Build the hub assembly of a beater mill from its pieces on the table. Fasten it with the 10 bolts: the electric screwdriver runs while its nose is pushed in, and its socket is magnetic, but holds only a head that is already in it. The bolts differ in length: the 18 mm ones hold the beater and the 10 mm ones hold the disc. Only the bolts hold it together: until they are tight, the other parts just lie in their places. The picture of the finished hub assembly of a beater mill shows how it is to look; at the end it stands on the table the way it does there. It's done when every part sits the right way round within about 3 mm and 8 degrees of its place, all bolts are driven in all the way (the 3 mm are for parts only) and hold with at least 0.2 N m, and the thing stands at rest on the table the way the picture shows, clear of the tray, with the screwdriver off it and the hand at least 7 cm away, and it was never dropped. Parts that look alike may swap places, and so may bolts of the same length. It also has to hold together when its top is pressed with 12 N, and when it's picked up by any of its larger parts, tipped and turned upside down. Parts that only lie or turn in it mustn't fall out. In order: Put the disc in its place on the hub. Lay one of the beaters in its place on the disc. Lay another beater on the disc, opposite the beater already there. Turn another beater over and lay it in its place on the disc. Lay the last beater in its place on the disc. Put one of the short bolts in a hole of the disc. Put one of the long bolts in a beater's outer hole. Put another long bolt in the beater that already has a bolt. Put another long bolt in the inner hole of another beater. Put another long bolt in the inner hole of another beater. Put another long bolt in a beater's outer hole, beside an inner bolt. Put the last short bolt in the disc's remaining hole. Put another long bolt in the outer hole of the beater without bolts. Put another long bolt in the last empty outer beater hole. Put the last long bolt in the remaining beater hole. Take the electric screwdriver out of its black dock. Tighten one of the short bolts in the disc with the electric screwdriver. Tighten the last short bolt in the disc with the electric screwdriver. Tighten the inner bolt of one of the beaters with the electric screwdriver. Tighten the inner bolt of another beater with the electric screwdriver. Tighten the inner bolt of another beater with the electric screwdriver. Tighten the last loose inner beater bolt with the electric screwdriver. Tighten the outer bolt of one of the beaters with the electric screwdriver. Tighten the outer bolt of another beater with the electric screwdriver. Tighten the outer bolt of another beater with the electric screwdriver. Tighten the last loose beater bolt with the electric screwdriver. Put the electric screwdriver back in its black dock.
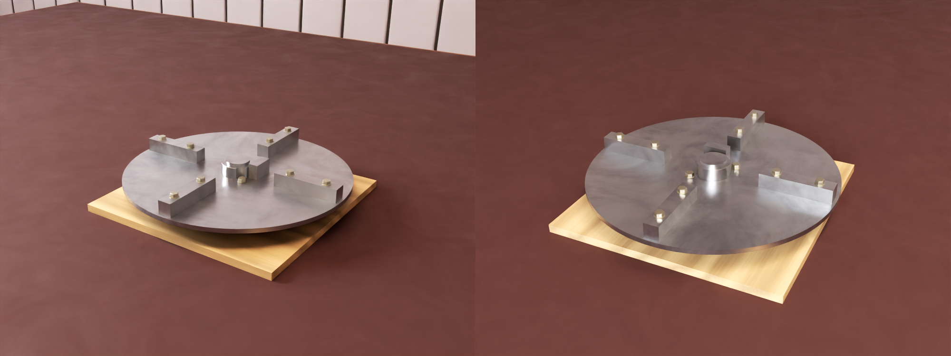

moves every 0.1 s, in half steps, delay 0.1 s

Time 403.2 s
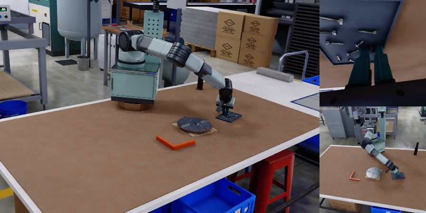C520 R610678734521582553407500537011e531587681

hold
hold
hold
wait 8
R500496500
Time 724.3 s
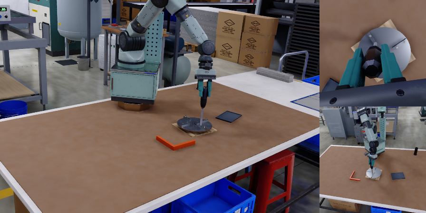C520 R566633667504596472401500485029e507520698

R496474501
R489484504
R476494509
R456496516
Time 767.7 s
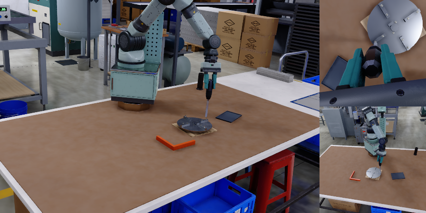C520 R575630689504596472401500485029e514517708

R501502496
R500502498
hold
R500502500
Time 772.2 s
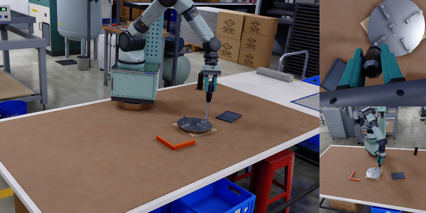C520 R576633688504596472401500484029e515519706

R498508500
hold
R500506500
hold
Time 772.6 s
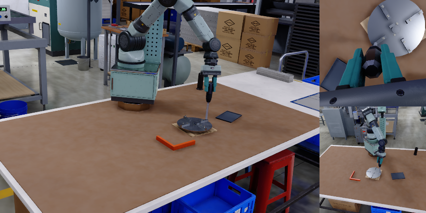C520 R576633688504596472401500484029e515519706

hold
hold
R498508500
hold
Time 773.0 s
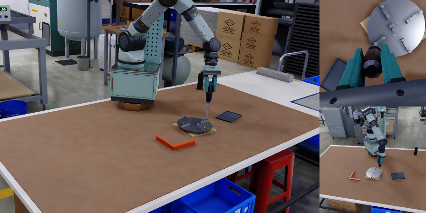C520 R576633688504596473401500484029e515519706

hold
hold
R500506500
hold
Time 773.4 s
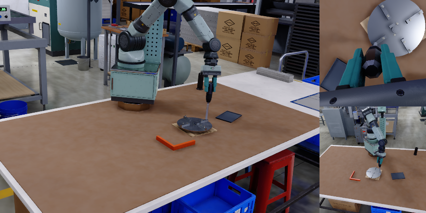C520 R576633688504596473401500484029e515519706

R500508500
hold
hold
hold
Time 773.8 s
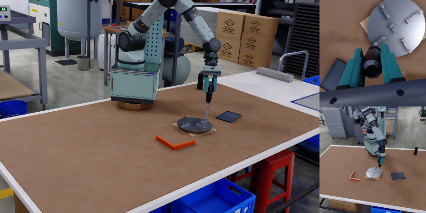C520 R576634688504596473401500484029e516519706

hold
hold
hold
R500508500
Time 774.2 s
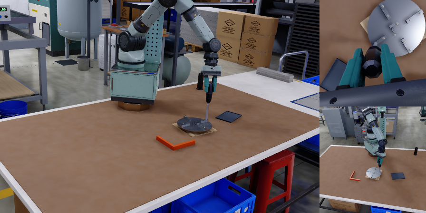C520 R576634688504596473401500484029e516519706

hold
hold
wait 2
R498508500
hold
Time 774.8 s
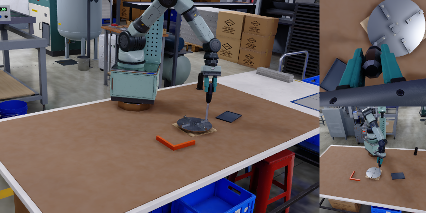C520 R576634688504596473401500484029e516520706

hold
hold
hold
hold
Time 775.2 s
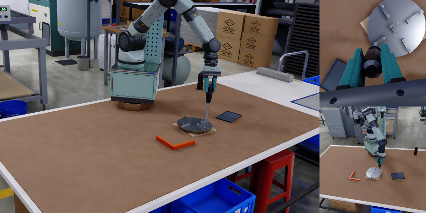C520 R576634688504596473401500484029e516519706

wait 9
R500500500
R500492500
R500484500
R500476500
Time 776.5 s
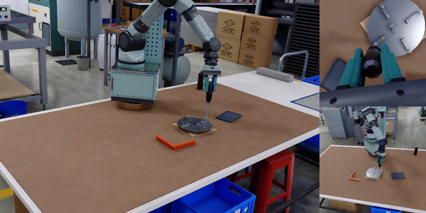C520 R576633688504596473401500485029e515519706

R499474496
R498486489
R495494474
R490494457
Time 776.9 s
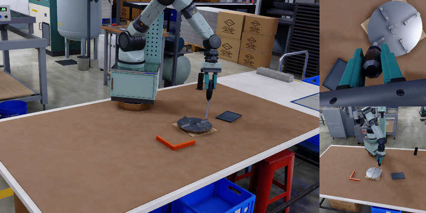C520 R575629686504596473401500485029e513517706

R486496438
R484498427
R482500427
R483500435
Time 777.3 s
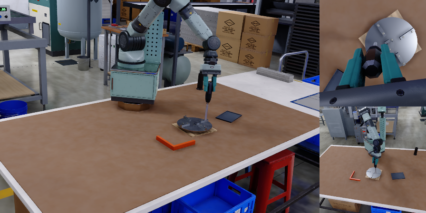C520 R572629673504596473401500485029e510519701

R487502453
R493502472
R497500487
hold
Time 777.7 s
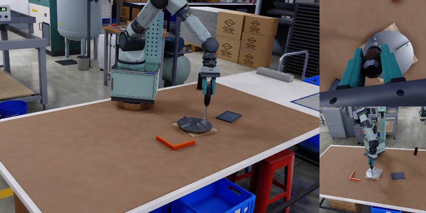C520 R570630664504596473401500485029e507521696

hold
hold
hold
R500498500
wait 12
R501500496
R502500490
R500500488
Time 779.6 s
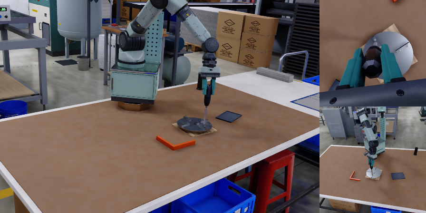C520 R570630663504596473401500485029e507521696

R502500490
R502502492
hold
R498502498
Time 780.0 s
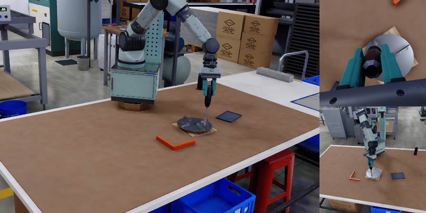C520 R570630661504596473401500485029e507522695

R500502500
R500502500
hold
R500500500
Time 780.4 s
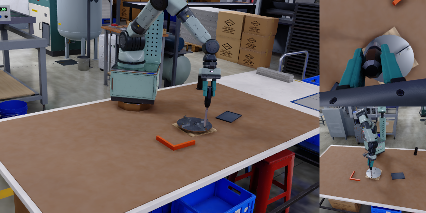C520 R570631661504596473401500485029e507522694

R500502500
hold
R500502500
hold
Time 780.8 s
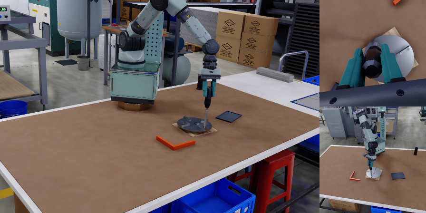C520 R570631661504596473401500485029e507523694

hold
hold
hold
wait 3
R500502500
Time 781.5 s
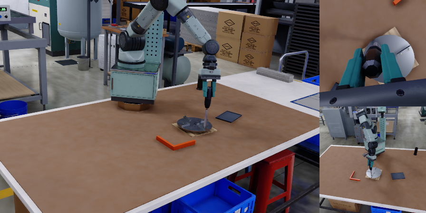C520 R570631661504596473401500485029e507523694

R500506500
R498508500
hold
R500506500
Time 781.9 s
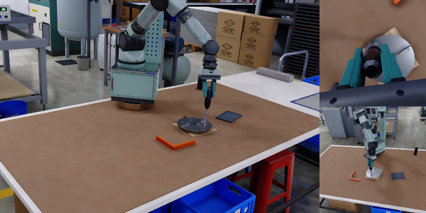C520 R570632661504596473401500485029e507523694

R500506500
R500508500
hold
hold
